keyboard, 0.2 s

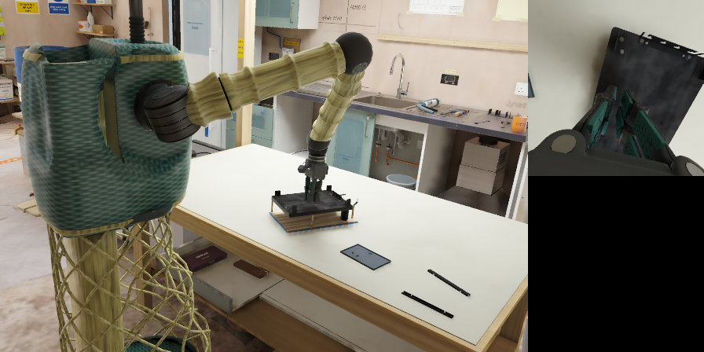R 215 681 1680, -3 100 -1, -36 0 93, 13. Base. Camera 800, 1 34 94, 100 -4 0

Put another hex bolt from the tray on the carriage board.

> r3
